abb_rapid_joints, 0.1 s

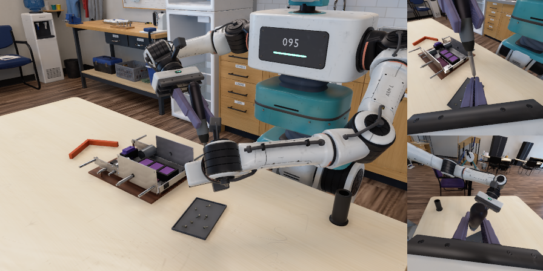R joints 57 63 -54 123 105 -47 -28, 432 -66 270, 22 83 -50, 97 -25 0, 30. L joints 66 10 -63 52 109 -98 96, 450 -22 132, -55 -56 -63, -78 61 14, 2. Torso joints 349. Base. Camera 990 442 577, -67 -61 -42, -67 74 -1
T_ROB_R: MoveAbsJ [57.5,62.7,-54.4,122.8,105.2,-47.2,-27.8], vmax, fine, tool0;
T_ROB_R: g_MoveTo 29.7;
T_ROB_L: MoveAbsJ [66.0,10.5,-62.6,51.8,108.8,-98.4,95.5], vmax, fine, tool0;
T_ROB_L: g_MoveTo 1.6;
Set_torso [348.6];
Set_base [0.0,0.0,0.0];

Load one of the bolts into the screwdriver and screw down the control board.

T_ROB_R: MoveAbsJ [57.5,62.8,-54.3,122.9,105.3,-47.2,-27.8], vmax, fine, tool0;
T_ROB_R: g_MoveTo 0.0;
T_ROB_L: MoveAbsJ [66.1,10.6,-62.5,52.3,108.9,-98.4,96.0], vmax, fine, tool0;
T_ROB_L: g_MoveTo 0.1;
Set_base [-0.2,0.0,0.0];
